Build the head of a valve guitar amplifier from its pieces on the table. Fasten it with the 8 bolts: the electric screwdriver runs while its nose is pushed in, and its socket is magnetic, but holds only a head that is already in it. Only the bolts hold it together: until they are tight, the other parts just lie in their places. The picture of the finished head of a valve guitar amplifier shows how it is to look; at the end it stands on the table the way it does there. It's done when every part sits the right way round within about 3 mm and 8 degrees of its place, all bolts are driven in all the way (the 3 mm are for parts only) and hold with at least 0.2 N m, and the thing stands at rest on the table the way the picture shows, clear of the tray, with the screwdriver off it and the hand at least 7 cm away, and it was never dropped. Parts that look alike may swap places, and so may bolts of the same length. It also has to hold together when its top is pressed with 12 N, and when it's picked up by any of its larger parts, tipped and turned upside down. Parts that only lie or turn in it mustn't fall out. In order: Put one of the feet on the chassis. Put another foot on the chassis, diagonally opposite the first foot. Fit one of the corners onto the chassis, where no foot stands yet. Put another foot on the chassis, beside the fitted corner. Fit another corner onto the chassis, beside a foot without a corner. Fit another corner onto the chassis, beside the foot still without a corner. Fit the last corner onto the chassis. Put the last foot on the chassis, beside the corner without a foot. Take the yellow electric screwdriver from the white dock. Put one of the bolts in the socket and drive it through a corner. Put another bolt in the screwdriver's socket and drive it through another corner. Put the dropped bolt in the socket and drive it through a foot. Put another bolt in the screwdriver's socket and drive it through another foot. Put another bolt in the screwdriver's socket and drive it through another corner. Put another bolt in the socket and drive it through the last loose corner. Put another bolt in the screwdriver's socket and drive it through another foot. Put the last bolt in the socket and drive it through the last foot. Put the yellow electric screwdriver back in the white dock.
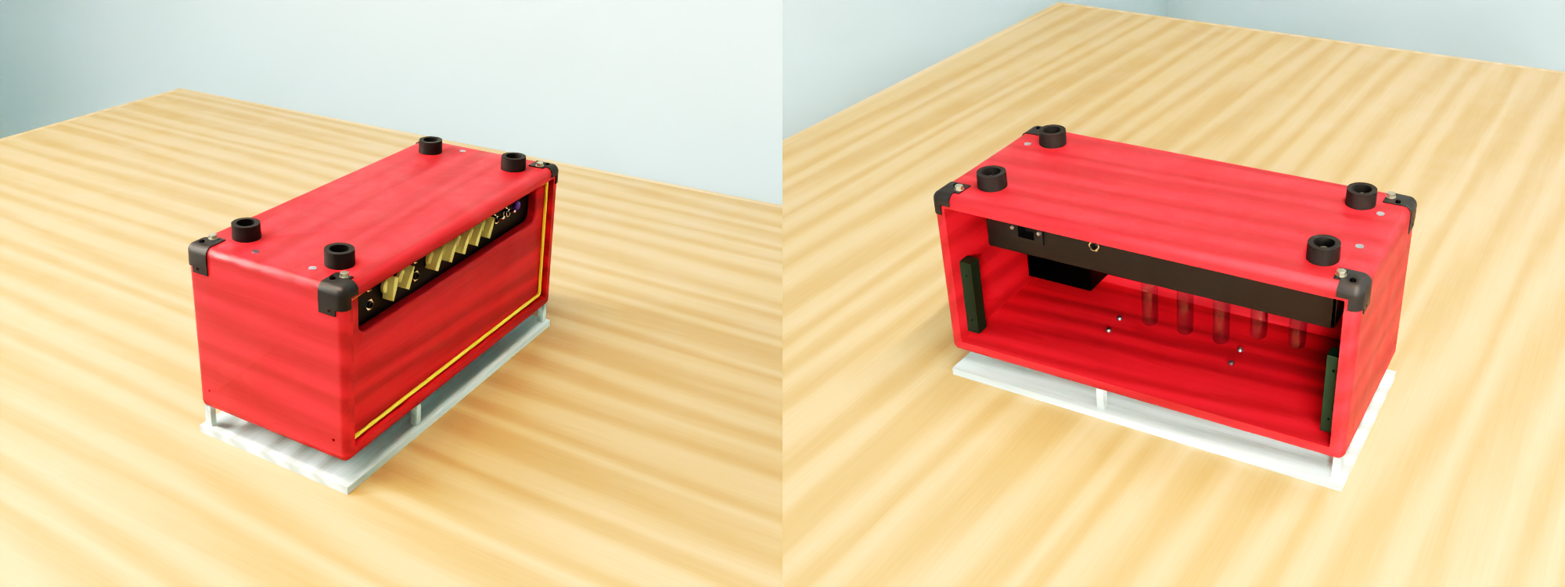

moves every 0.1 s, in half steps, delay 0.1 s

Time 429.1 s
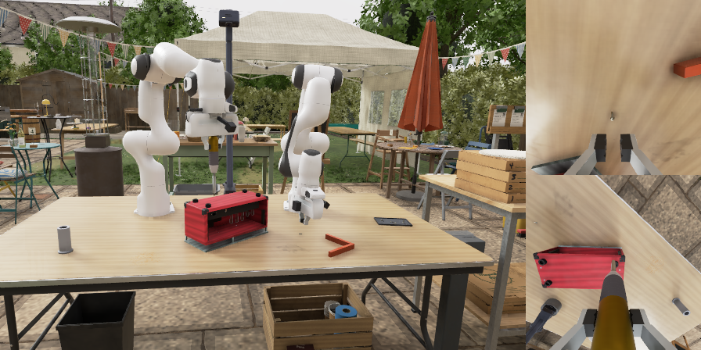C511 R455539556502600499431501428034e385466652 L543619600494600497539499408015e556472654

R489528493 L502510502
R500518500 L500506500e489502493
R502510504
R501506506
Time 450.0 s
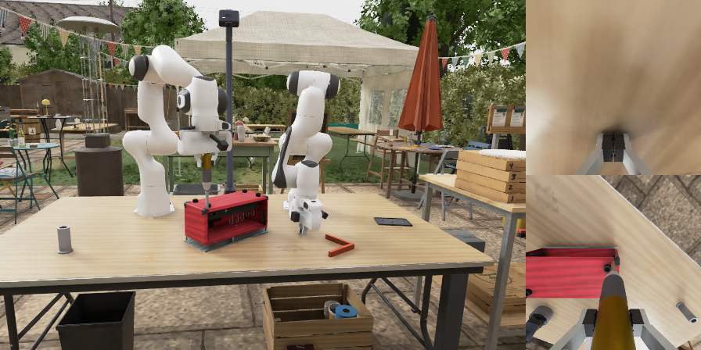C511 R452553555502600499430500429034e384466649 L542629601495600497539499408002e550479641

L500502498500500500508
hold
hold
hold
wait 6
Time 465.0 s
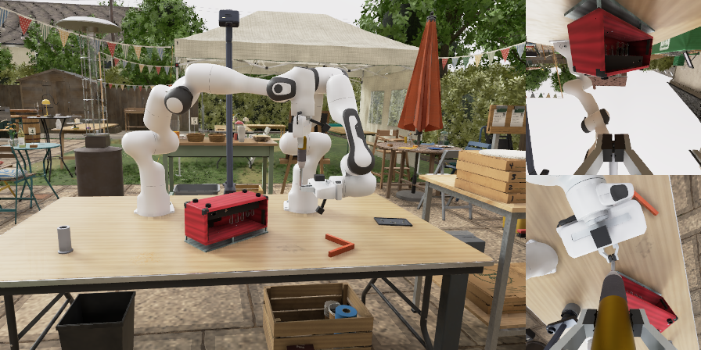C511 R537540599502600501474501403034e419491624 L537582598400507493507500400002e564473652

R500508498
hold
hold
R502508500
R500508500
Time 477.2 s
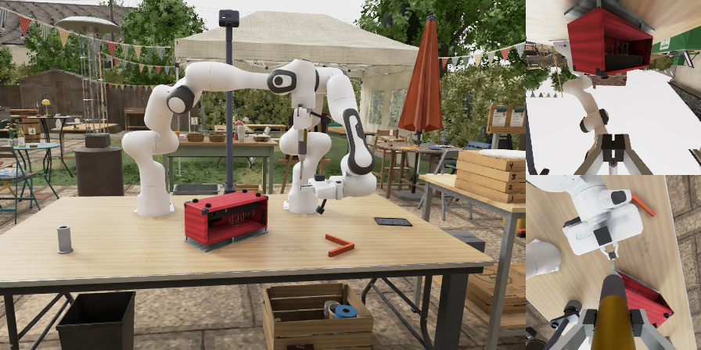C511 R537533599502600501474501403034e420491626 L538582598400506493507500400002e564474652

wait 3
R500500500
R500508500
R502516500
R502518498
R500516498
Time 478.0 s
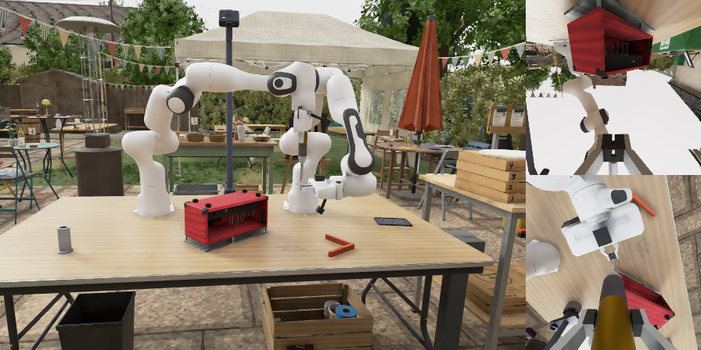C511 R537536599502600501474501403034e420491625 L538582598400506493507500400002e564474652

R500510498
R500508500
R498506500
R498508500
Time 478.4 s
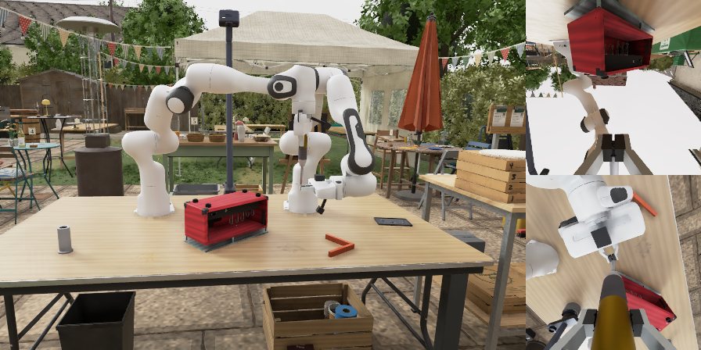C511 R537539598502600501474501403034e420492625 L538582598400506493507500400002e564474652

R500508500
R500510500
hold
R500506500
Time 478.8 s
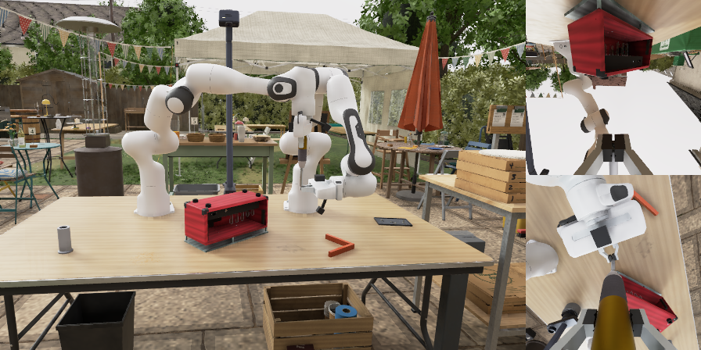C511 R537540598502600501474502403034e420492625 L538582598400506493507500400002e564474652

R500506500
hold
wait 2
R502506498
R502506500
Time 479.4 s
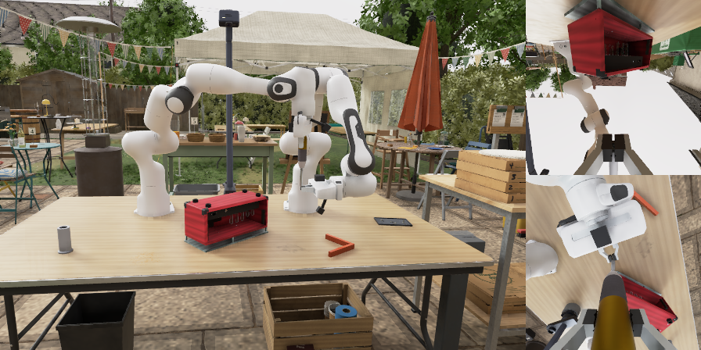C511 R537540598502600501474501403034e420491625 L538582598400506493507500400002e564474652

hold
R500506502
hold
R498506500
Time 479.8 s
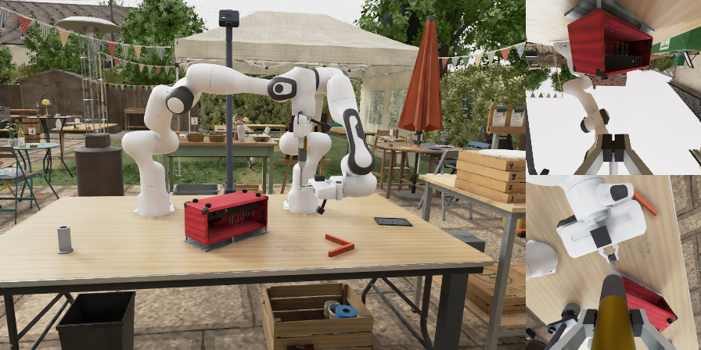C511 R537540599502600501474501403034e420492625 L538582598400506493507500400002e564474652

R500502498
R500498498
hold
R500500500
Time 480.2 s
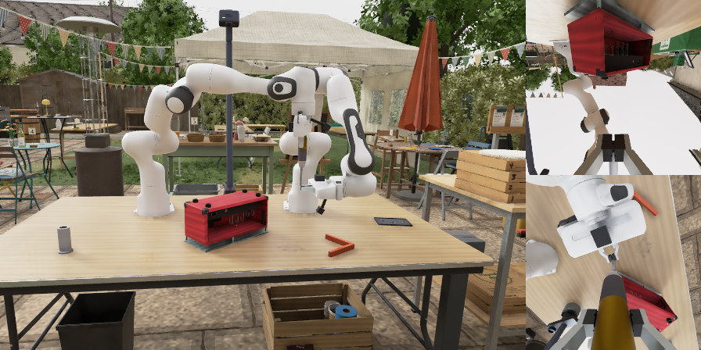C511 R537540598502600501474501403034e420492625 L538582598400506493507500400002e564474652

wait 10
R500504500
R500508500
R500508498 L500498500500500496500
R500508498 L500496500501500490500
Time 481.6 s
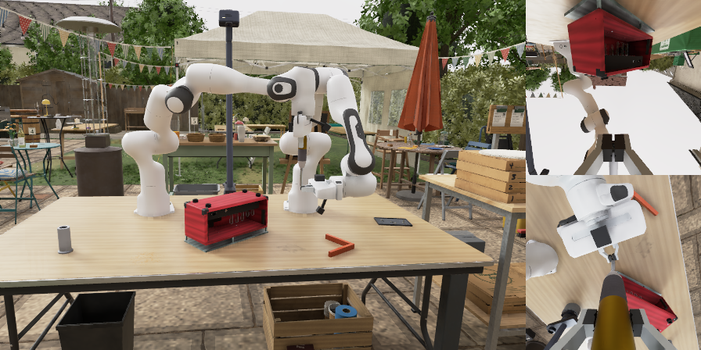C511 R537540599502600501474501403034e419491625 L538582598400506493507500400002e564474652

L500494500500500482500
L502494500500500478500
L502494500500500480500
L502496502502500484500
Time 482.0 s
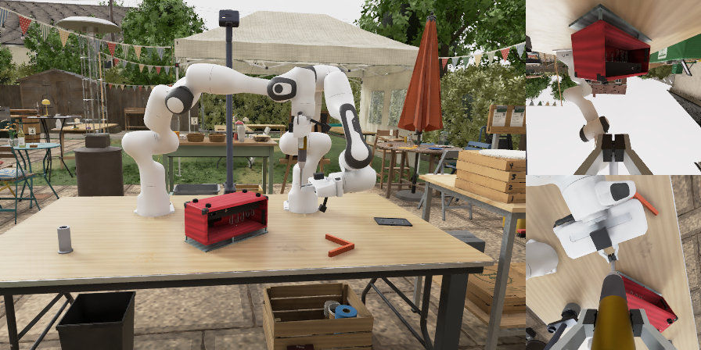C511 R537540598502600501474502403034e420492624 L538582598402518493507499400002e561471658

hold
hold
L498498500499502508500
L498498500498500516500
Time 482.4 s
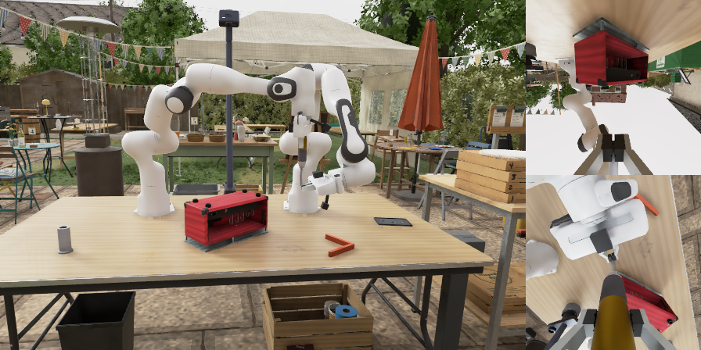C511 R537540599502600501474502403034e419491624 L538582599403525493507500400002e560469662

L498498500498500520500
L498496500498500522500
L498498500500500520500
L498498500501500514500
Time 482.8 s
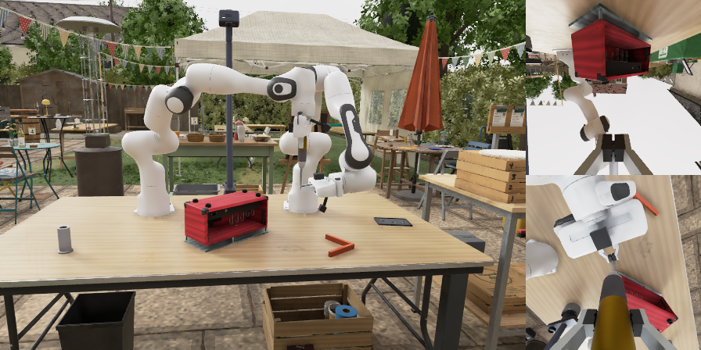C511 R537540599502600501474502403034e419491625 L538582599401513493507499400002e562472656

R502508498 L498496500499500508500
hold
hold
R500506500
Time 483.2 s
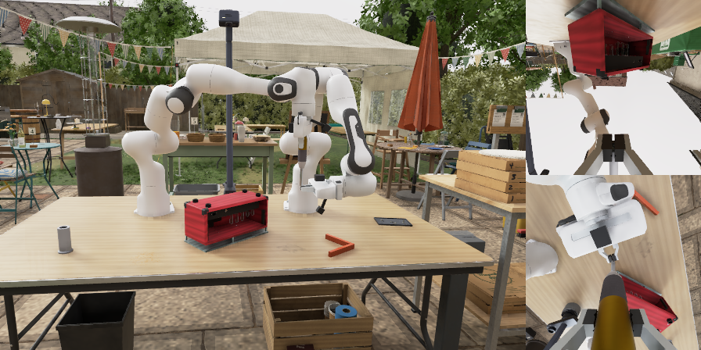C511 R537540598501600501474502403034e420492624 L538582599400507493507500400002e564473652

hold
hold
R500502500
R500496500
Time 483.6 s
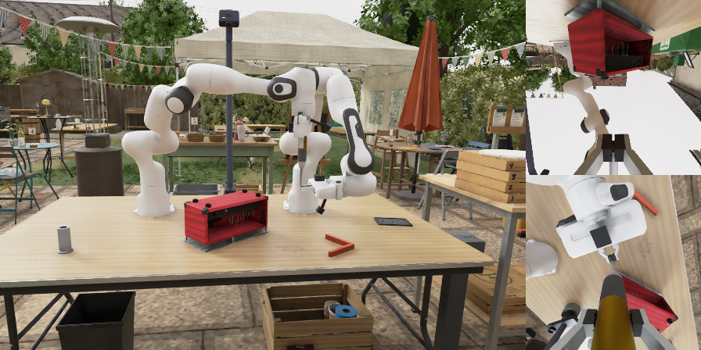C511 R537540599501600501474501403034e420492625 L538582599400507493507499400002e564473652

R500496498
hold
hold
hold
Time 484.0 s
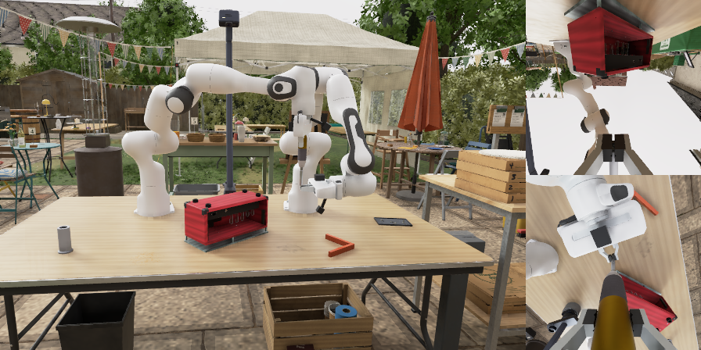C511 R537539598502600501474502403034e420492625 L538582599400506493507499400002e564473653

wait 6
R500500500
R500490498
R502480498
R502472500
R502472504
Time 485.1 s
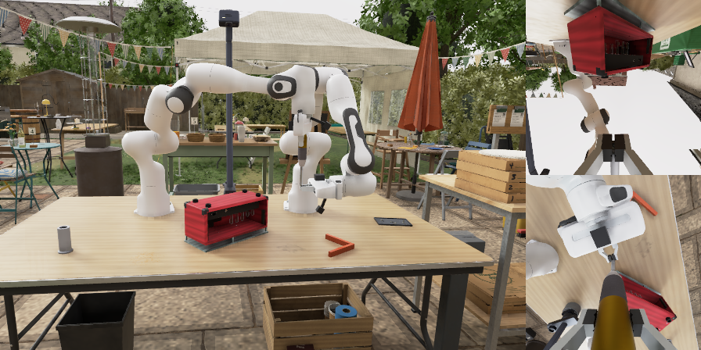C511 R537538598502600501474501403034e420491625 L537581599400506493507499400002e564473653

R502476502 L502502500
R500484500
R500490498
hold
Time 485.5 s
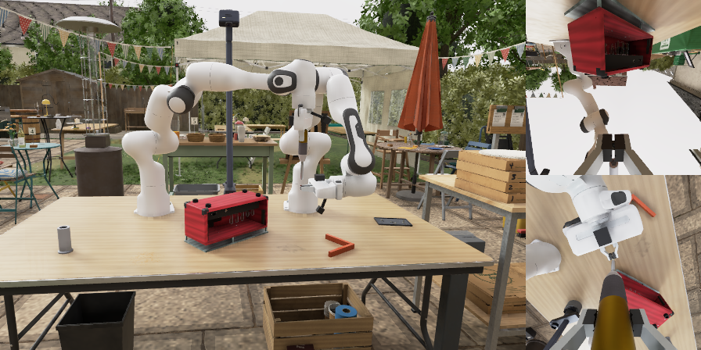C511 R537533599502600501474501403034e421491626 L538582599400506493507499400002e564473652

hold
hold
hold
R500498500
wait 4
R500500500
R498510502
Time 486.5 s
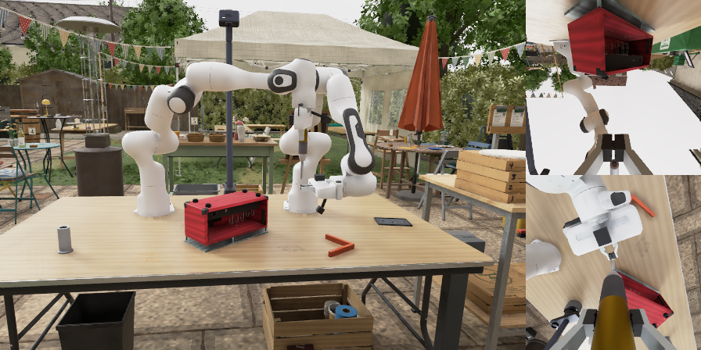C511 R537533598502600501474501403034e421492626 L538582599400506493507499400002e564473652

R496520502e491498491
R498522500
R500518500
R502512502
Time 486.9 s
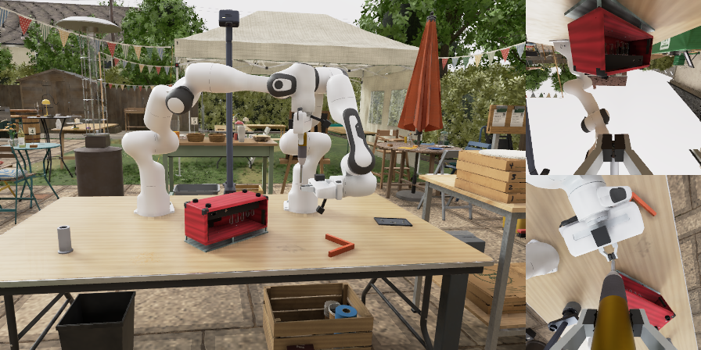C511 R537537599502600501474501403034e420491625 L538582599400506493507499400002e564473652

R500508500
R500506500
R500506500
R500506500
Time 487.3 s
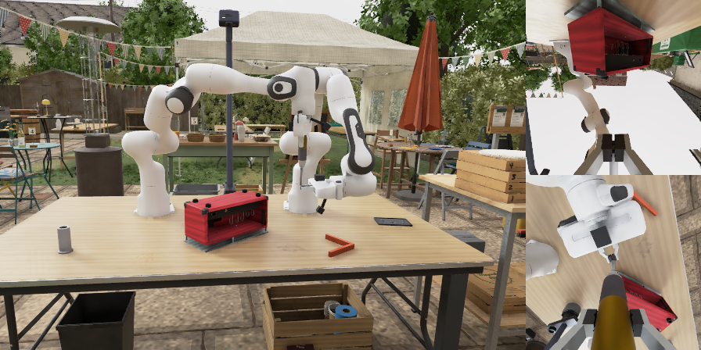C511 R537539599502600501474501403034e419492624 L538582599400506493507499400002e564473652

R500508500
R500508500
R500508502
R500508502
